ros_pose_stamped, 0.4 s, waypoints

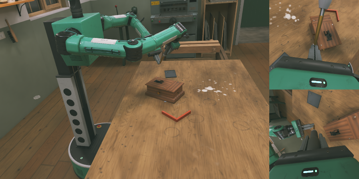R 624 122 323, -40 48 -78, 50 -60 -63, 35. L 550 211 195, 43 -51 -75, -77 -64 0, 2. Base. Camera 738 -1306 801, -23 85 -48, 97 21 -10
right_pose: {position: {x: 0.6243, y: 0.1218, z: 0.3227}, orientation: {x: -0.887, y: -0.322, z: 0.114, w: 0.312}}
right_gripper: {position: 0.0354}
left_pose: {position: {x: 0.5497, y: 0.2111, z: 0.1950}, orientation: {x: 0.847, y: -0.395, z: 0.324, w: 0.150}}
left_gripper: {position: 0.0018}
base: {forward: 0.0000, left: 0.0000, turn_left: 0.000}

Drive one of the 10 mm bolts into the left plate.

right_pose: {position: {x: 0.6205, y: 0.1259, z: 0.3146}, orientation: {x: -0.887, y: -0.321, z: 0.111, w: 0.312}}
right_gripper: {position: 0.0255}
left_pose: {position: {x: 0.5500, y: 0.2101, z: 0.1968}, orientation: {x: 0.845, y: -0.395, z: 0.326, w: 0.152}}
left_gripper: {position: 0.0000}
base: {forward: 0.0000, left: 0.0001, turn_left: 0.000}
